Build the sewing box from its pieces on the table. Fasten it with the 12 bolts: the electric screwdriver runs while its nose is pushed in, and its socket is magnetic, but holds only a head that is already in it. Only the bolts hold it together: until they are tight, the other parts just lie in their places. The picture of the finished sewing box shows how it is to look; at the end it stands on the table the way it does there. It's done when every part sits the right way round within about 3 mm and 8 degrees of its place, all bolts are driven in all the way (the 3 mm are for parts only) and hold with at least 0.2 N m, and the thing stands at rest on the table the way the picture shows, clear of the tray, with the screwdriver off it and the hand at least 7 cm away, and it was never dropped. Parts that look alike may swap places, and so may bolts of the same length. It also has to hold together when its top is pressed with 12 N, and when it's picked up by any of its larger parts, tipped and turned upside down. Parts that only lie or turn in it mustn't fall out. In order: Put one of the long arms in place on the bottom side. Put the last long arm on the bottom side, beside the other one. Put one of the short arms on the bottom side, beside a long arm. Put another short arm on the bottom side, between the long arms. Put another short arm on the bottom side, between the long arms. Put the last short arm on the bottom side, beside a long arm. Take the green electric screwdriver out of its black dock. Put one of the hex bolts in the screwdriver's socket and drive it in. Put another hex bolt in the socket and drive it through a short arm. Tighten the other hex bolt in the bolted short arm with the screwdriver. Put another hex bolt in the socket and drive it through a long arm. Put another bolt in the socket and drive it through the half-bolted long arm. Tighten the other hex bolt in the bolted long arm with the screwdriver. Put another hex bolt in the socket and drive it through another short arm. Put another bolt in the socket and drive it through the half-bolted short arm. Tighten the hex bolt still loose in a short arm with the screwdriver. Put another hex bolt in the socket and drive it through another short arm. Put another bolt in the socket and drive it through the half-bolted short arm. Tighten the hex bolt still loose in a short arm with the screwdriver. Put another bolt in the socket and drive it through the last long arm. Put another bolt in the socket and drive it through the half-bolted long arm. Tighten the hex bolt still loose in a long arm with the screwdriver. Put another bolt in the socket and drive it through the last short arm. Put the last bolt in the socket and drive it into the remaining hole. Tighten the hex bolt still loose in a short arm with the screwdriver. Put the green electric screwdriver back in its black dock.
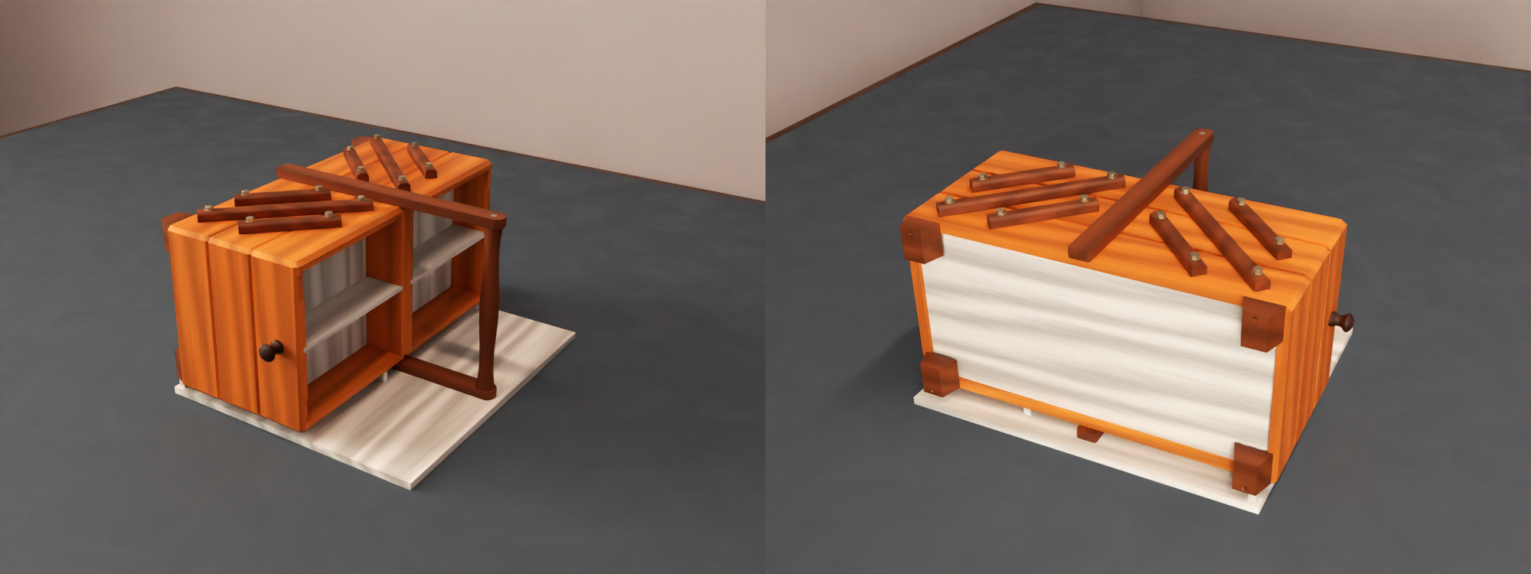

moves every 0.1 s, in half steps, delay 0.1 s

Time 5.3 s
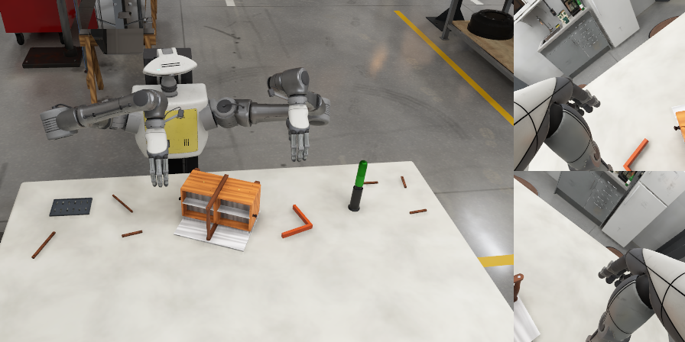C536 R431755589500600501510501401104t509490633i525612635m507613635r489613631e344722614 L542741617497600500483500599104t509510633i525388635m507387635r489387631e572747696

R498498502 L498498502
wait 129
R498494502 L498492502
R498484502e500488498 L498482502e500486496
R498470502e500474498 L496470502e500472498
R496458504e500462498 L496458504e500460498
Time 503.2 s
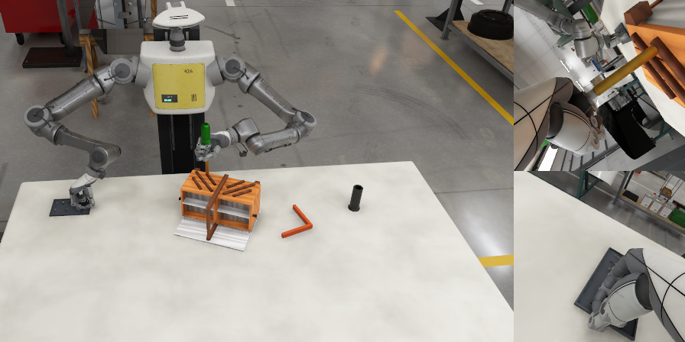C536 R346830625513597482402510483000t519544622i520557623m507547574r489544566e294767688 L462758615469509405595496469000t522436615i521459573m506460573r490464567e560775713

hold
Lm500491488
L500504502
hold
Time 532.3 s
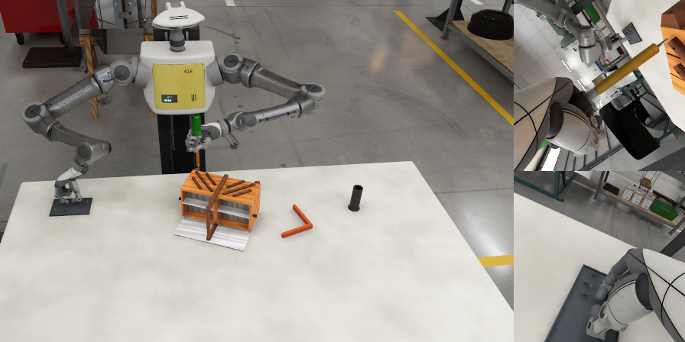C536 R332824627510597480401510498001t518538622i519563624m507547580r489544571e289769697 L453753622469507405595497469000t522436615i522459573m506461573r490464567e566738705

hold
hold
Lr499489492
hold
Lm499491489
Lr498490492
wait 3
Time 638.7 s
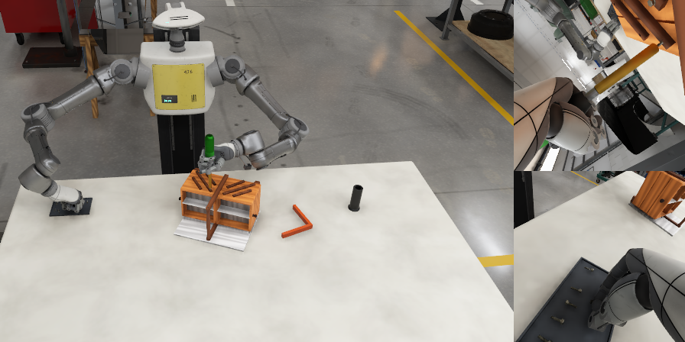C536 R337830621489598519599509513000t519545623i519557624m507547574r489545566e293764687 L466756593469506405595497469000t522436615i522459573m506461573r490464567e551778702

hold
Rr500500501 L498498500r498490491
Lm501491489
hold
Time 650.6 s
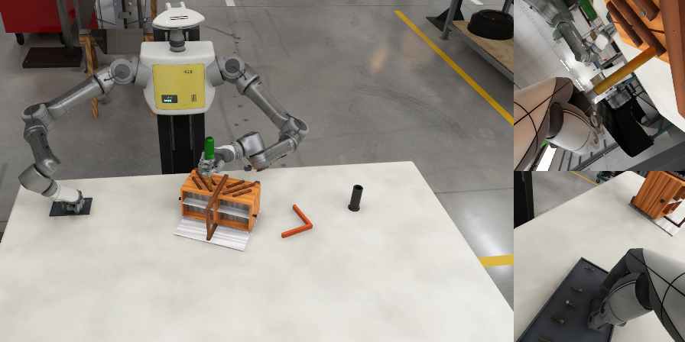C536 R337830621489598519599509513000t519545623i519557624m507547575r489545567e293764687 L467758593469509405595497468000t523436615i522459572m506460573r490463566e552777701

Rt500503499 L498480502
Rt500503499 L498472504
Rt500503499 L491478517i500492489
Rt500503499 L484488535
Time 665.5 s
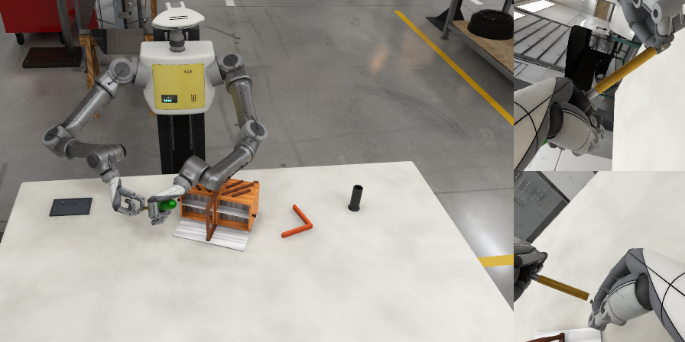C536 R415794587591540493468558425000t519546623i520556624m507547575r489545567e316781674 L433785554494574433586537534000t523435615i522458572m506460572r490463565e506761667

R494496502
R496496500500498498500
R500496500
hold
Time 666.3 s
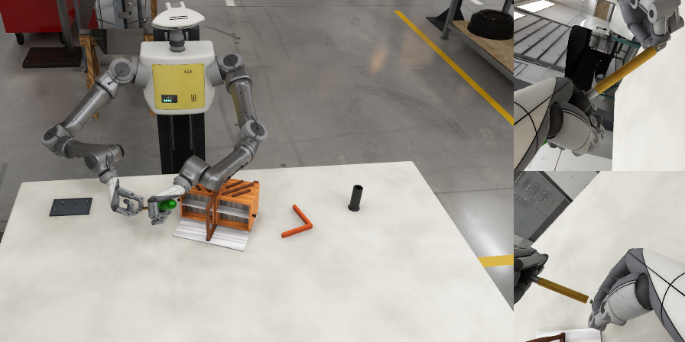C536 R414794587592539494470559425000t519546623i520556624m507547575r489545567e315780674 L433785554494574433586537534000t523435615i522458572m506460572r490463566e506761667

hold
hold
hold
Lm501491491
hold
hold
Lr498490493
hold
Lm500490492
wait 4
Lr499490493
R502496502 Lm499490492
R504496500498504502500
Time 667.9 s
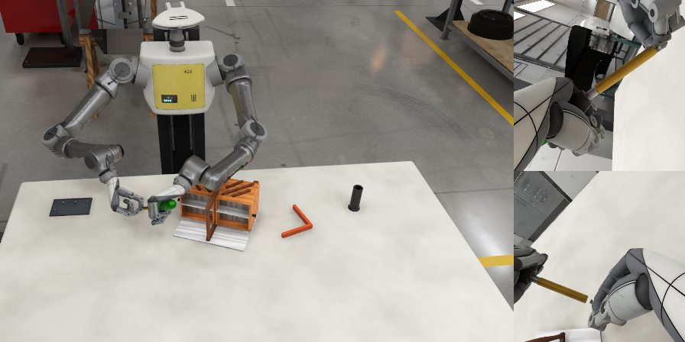C536 R414794586592539494470558425000t519546623i520556624m507547575r489545567e315780674 L433785554494574433586537534000t523435615i522458572m506460572r490463566e506761667

R504496500496506504500
R504496502
R502496500
R502496500
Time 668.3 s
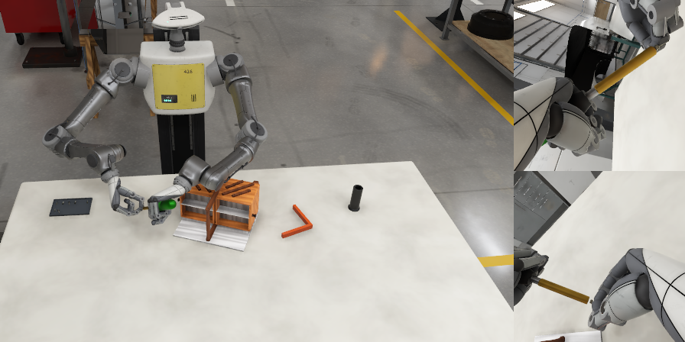C536 R415794586591541491467557425000t519546623i520556624m507547575r489545567e316781674 L433785554494574433586537534000t523435615i522458572m505460572r490463566e506761667

R504496500
R504494500
R504494502498502502500
R502496504493506508500 Lm500491492
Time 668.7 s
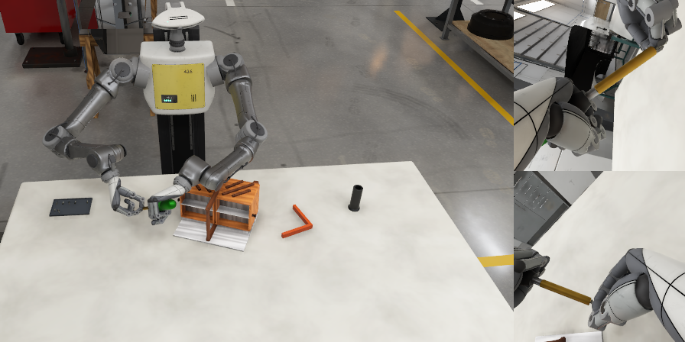C536 R415793585590542490466556424000t519546623i520556624m507547575r489545567e316781674 L433785554494574433586537534000t523435615i522458572m505460572r490463566e506761667

R502496504493506508500
R502496502502496498500
R500498500511488489500
R498496500511488487500 Lm501491491
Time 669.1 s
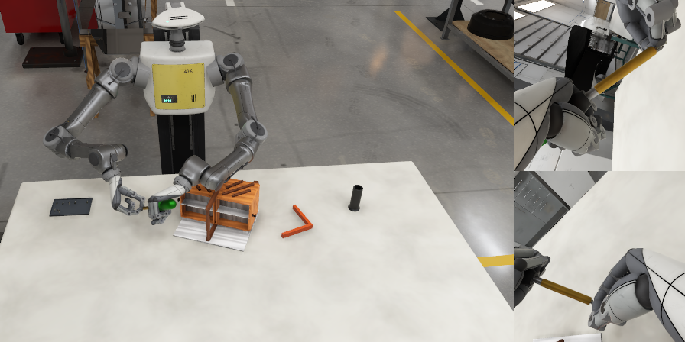C536 R415793586592539494470559425000t519546623i520556624m507547575r489545567e316780673 L433785554494574433586537534000t523435615i522458572m506460572r490463566e506761667

R500496504507492492500
R504496504500500500500
R506496504496506506500e504500496
R506498504494506506500
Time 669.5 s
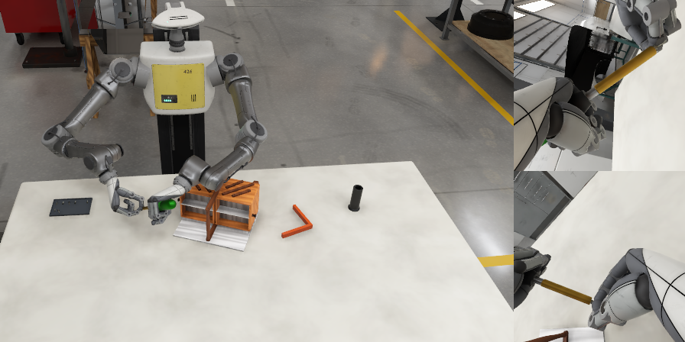C536 R415793586592540493469558425000t519546623i520556624m507547575r489545567e315780673 L433785554494574433586537534000t523435615i522458572m506460572r490463566e506761667

R504498502494504504500 Lm500490492
R502498500
R500498500500502502500 Lr499490492
R500498500
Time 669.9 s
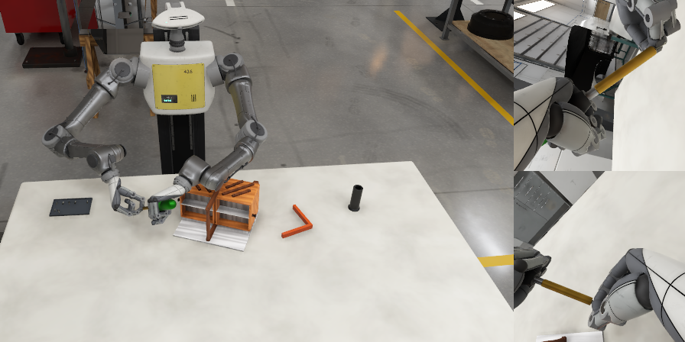C536 R415793585591541491467557424000t519546623i520556624m507547575r489545567e316780673 L433785554494574433586537534000t523435615i522458572m506460572r490463565e506761667

R500498502
R498496502
hold
R500494504496504504500 Lr499490493
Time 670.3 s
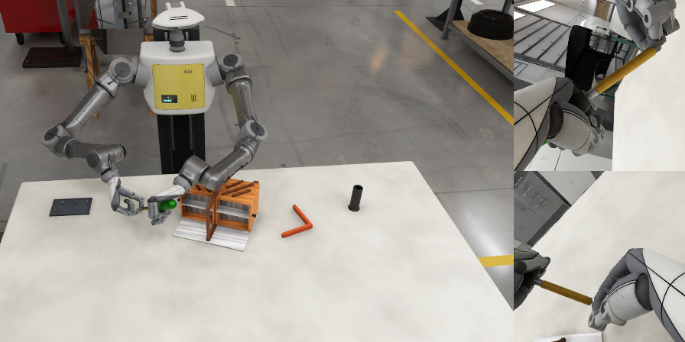C536 R415793585591541491467557424000t519545623i520556624m507547575r489545567e316780673 L433785554495574433586537534000t523435615i522458572m506460572r490463565e506761667

R502494506491508507500 Lm499490492
R505494508489512511500
R505496508491510509500
R504498504498500502500
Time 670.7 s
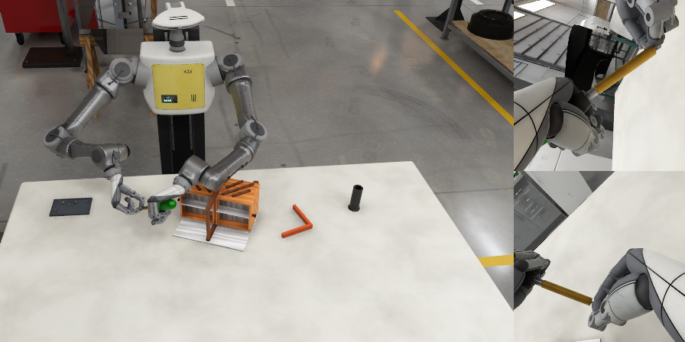C536 R415793585587546482458549424000t519546623i520557624m507547575r489545567e317782674 L433785554494574433586537534000t523435615i522458572m506460572r490463566e506761667

R502502500509490493500
R500502498515484485500 Li500493488
R498500498517482481500
R498496498515484483500
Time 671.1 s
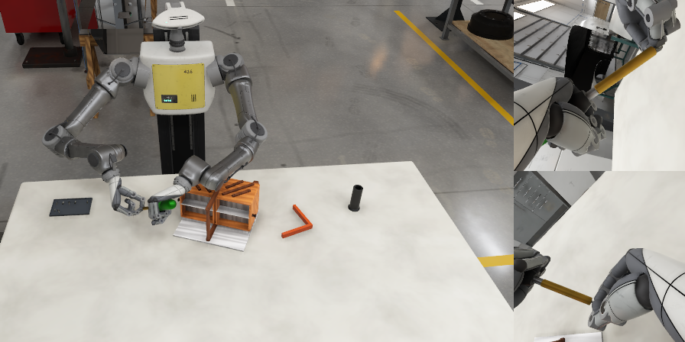C536 R415793586592538495471560425000t519546623i520556624m507547575r489545567e315779673 L433785554494574433586537534000t523435615i522458572m505460572r490463566e506761667

R500496500509490491500
R502496504500498502500e500492494 Lm500491492
R502496506491508507500
R499498508489512509500
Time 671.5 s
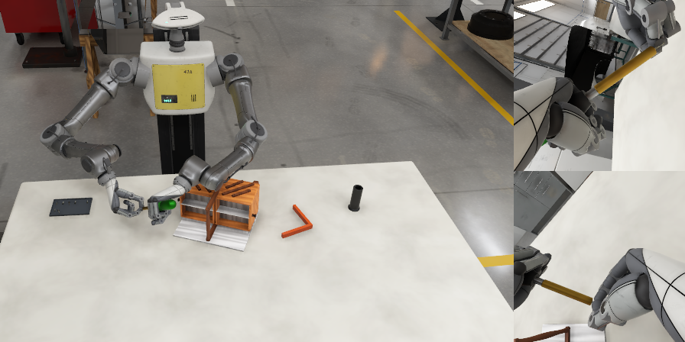C536 R415793586592538496472560425000t519546623i520557624m507547575r489545567e315778673 L433785554494574433586537534000t523435615i522458572m506460572r490463566e506761667

R499500510491510509500
R497504508
R497504508498502502500 Lm501490491
Li501493488
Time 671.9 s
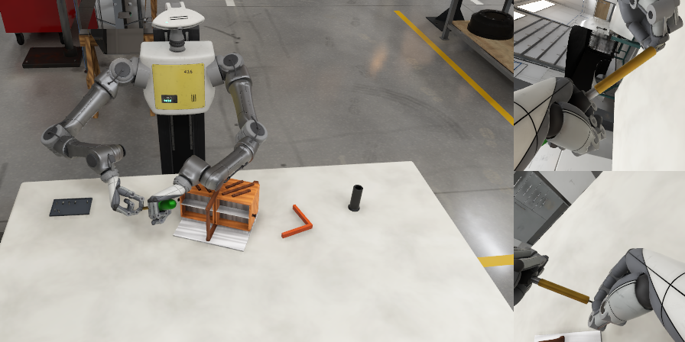C536 R414794586591541491467557424000t519545623i520557624m507547575r489545567e314780674 L433785554494574433586537534000t523435615i522458572m506460572r490463566e506761667

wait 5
Lm500490492
hold
hold
hold
Lm499490492
hold
Lr498490493
hold
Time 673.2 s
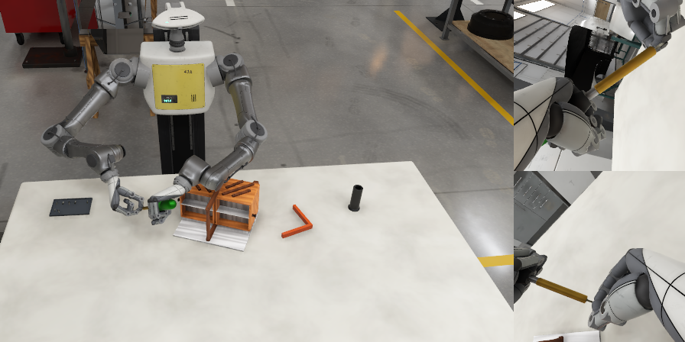C536 R414794587591541491467557424000t519546623i520557624m507547575r489545567e314780674 L433785554494574433586537534000t523435615i522458572m506460572r489463566e506761667

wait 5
Lm500491491
Lr499490493
hold
Lm501490492
hold
hold
Lr499490492
hold
hold
hold
hold
R502498502 Lm500491491
Rt500501500i500499500
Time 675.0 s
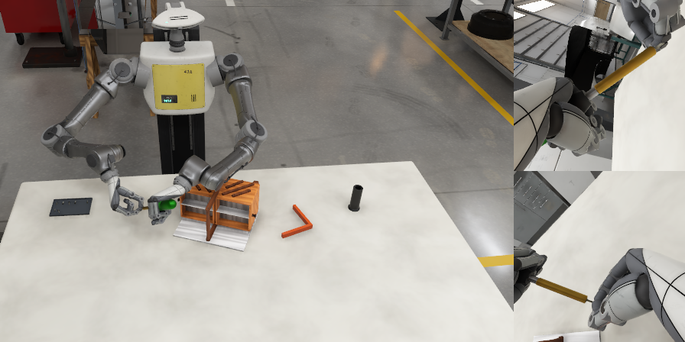C536 R414794586591541491467557424000t519546623i520557624m507547575r489545567e314780674 L433785554494574433586537534000t523435615i522458571m506460572r490463565e506761667

R502500502t500499500i500501500 L502494502
R500502506 L506490498m499490492r499490493
R497504508m500500502r500500502 L510484495
R491506511500500502500t499496499i499504500r500499503 L516478497500500498500
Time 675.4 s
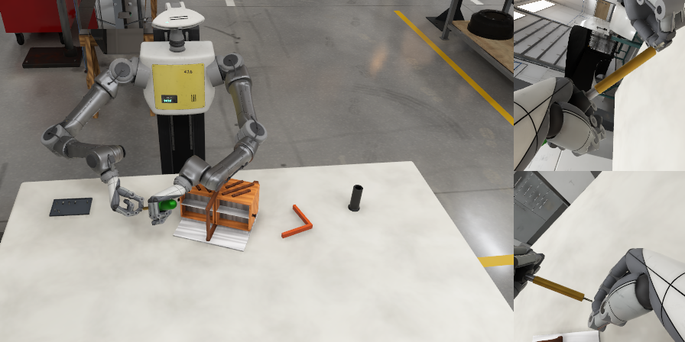C536 R414795587591541491467557424000t519545623i520557624m507547575r489544567e314781675 L434784553494574433586537534000t523435615i522458571m506460572r490463565e506761666

R483508519500502504500t499493499i499507500m500499503r500499503 L520474503498502498500
R468512534501508512500i499506500m500500502r500499502 L529466522492506493500
R453516547503514520500i500503500m499500502r500500502e466492526 L537458547487510489500
R444522558502518526500m499501502 L544452567483512487500
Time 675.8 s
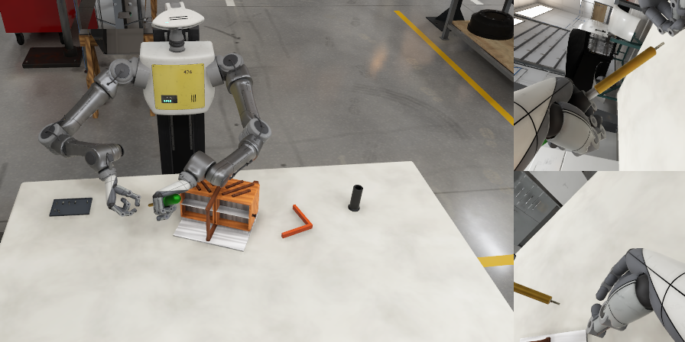C536 R404799594585551485455553428001t518538622i519564624m507547579r489543571e308780680 L441776558495569428590534527000t523435615i522458571m505460572r490463566e515759668

R438526564504520528500 L549450575483514485500
R438528562506520530500m500500501 L549452575483516485500m500490492
R436528560508520531500 L547452573483516485500
R436528560510520531500e471480520 L549456573483516485500
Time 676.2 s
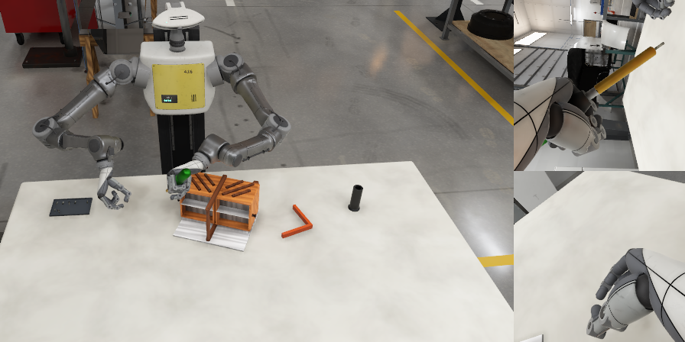C536 R390806606571567476436545437002t518538622i519564624m507547580r489544571e300778687 L450766572495560420595527514000t523435615i522458571m506460572r490463566e534757677

R434530562510520531500 L549458573481516487500
R434530562510520531500 L551462574479516487500
R436528558512520529500 L551466576479516487500
R434528558514520529500 L553472580479516487500m501491492
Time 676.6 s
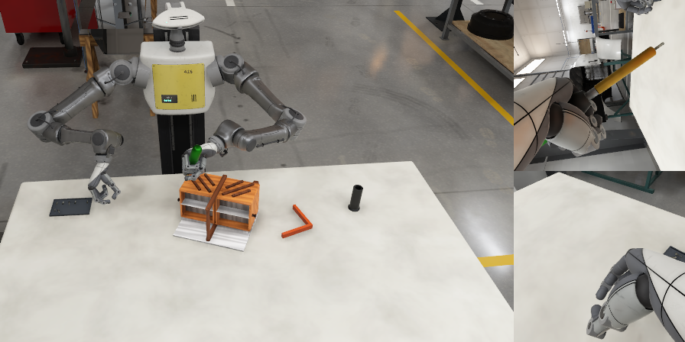C536 R373813618550582472419533451002t518538622i519564624m507547580r489544571e295775693 L460757587490546412598518498000t523435615i522458571m506460572r490463566e549757688

R434530560516520529500e487486509 L555478582477518488500
R434528560516520529500 L555482584477518488500
R434528562518522529500 L555482582477516490500
R438528558518520525500 L553482580475518490500
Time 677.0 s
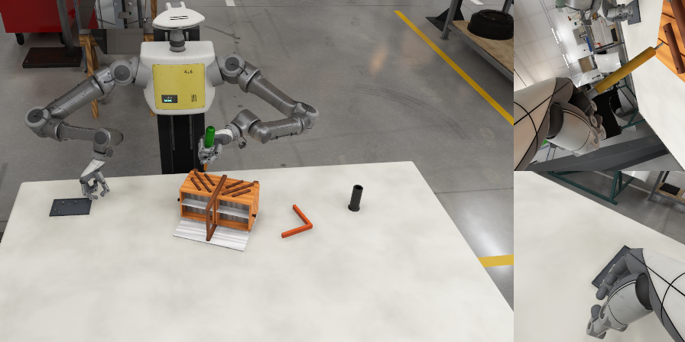C536 R357820632528593476408520467002t518538622i519564624m507547580r489544571e291773697 L471751605482530406598507484000t523435615i522458571m506460572r490463566e563760705

R445524550517518523500 L553484578475518490500
R458518533513514517500 L553486574474516492500
R477510519507508511500 L550488567476514494500
R489506509 L535492546484510497500m500491491
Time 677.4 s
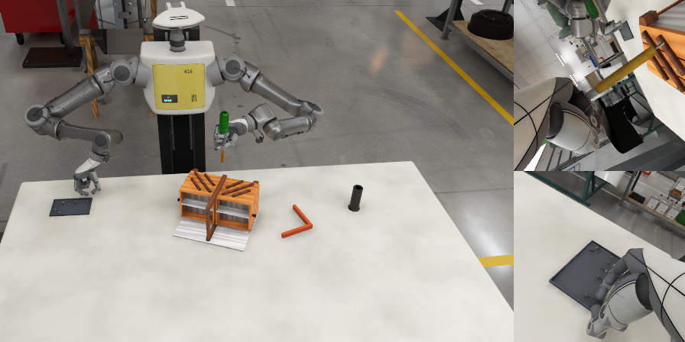C536 R347824640515597482403511478002t518538622i519564624m507547580r489544571e290773699 L481747621472514405596497471000t523435615i522458571m506460572r490463566e569770724

R498502504e503496492 L519496523492506497500
L507498509
L502498504500500500500m499490492
hold
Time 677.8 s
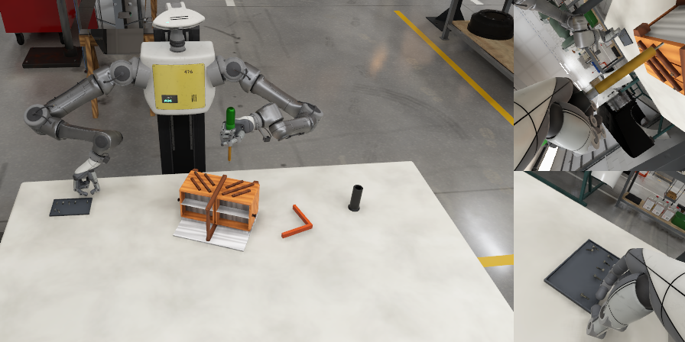C536 R346825640514597482403510478002t518538622i519564624m507547580r489544571e290772699 L483746624469510405595495468000t523435615i522458571m506460572r490463566e569773727

Li501493489
hold
L500498502
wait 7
Lm500491491
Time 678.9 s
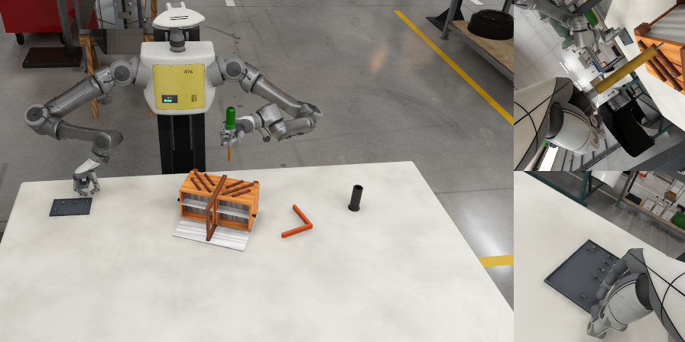C536 R346825640514597482403510478002t518538622i519564624m507547580r489544571e290772699 L483746624469510405595495469000t523435615i522458572m506460572r490463566e569774727

Li500493489
L498498500
L492498495
L477500480502500500500
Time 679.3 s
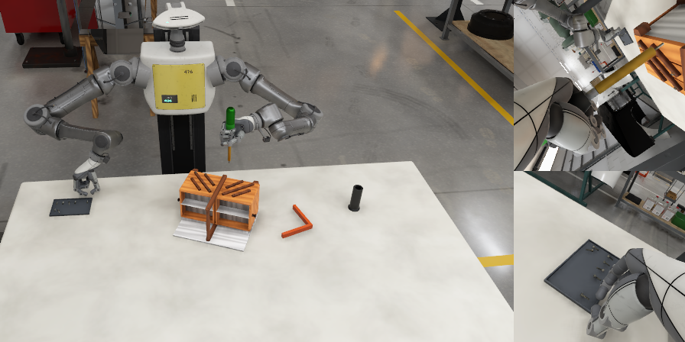C536 R346825640514597482403510478002t518538622i519564624m507547580r489544571e290772699 L483746623469510405595495469000t523435615i522458572m506460572r490463566e568774726

L456502463
L443504448
L434508440
L432508435500500502500
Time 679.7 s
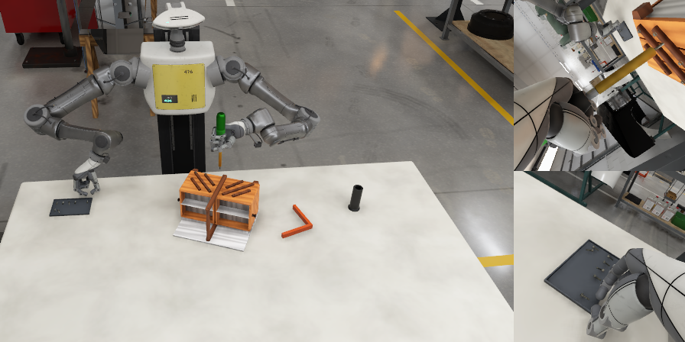C536 R346825640514597482403510478002t518538622i519564624m507547580r489544571e290772698 L469748610469509405595495469000t523435615i522458572m506460572r490463566e562773712

L432506435
L436508440m501490492
L439510446502500502500i501493489
L452516461
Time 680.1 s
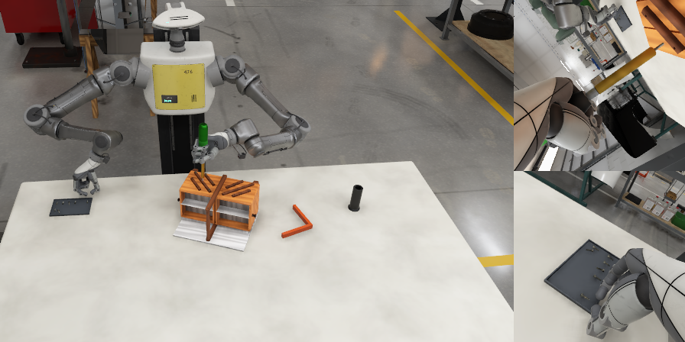C536 R346825640514597482403510478002t518538622i519564624m507547580r489544571e290772699 L456751596469509405595497468000t523435615i522458572m506460572r490463566e550775697

L473524478
L489520491
L498512500m500490492
L500504504
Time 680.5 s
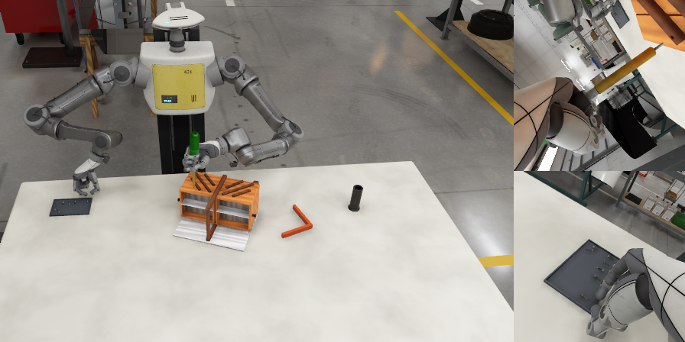C536 R346825640514597482403510478002t518538622i519564624m507547580r489544571e290772699 L453755594469509405595497468000t523435615i522458572m506460572r490463566e545778695

hold
Lm499490492
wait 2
L502498502
L500502500
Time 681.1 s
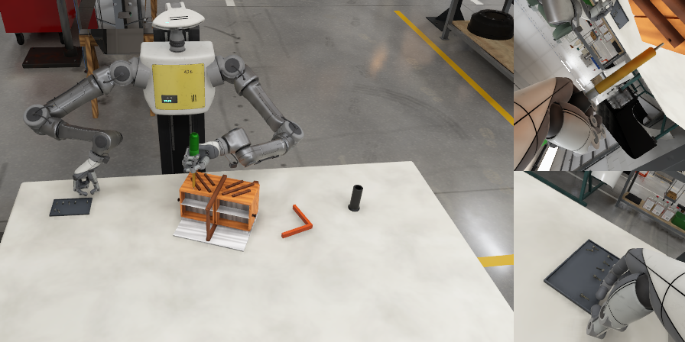C536 R346825640514597482403510478002t518538622i519564624m507547580r489544571e290772699 L453755594469509405595497468000t523435615i522458572m506460572r490463566e545778695

L500504500
hold
Lm500491491
hold
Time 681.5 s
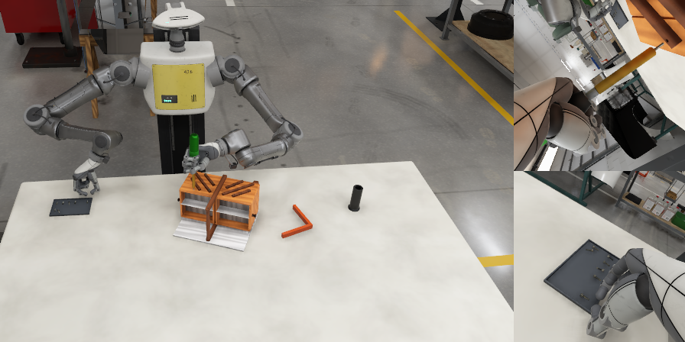C536 R346825640514597482403510478002t518538622i519564624m507547580r489544571e290772699 L453756594469509405595497468000t523435615i522458572m506460572r490463566e545778695

hold
hold
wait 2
L502494504
L500492504
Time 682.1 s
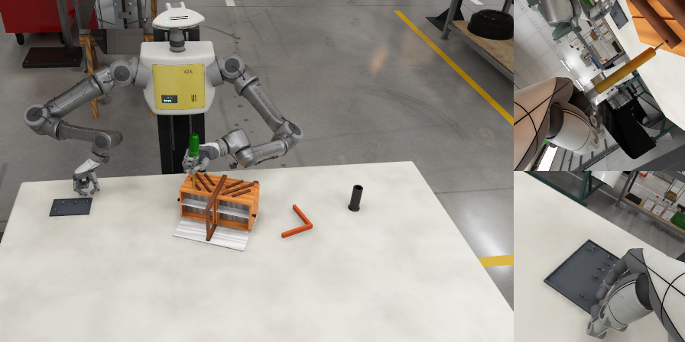C536 R346825640514597482403510478002t518538622i519564624m507547580r489544571e290772699 L453756594469509405595497468000t523435615i522458571m506460572r490463566e545778695

L500486504
L502482504
L504482506
L505486510
